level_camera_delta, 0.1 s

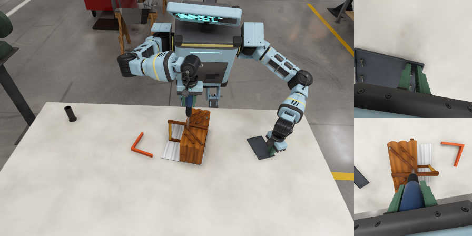R 55 735 810, 0 100 0, -100 0 5, 34. L 513 1046 762, 0 100 0, 28 0 -96, 12. Base. Camera 1823, 0 71 70, 100 0 0

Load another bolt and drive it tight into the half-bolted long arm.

R500503500500500500467 L500500500 B500500500
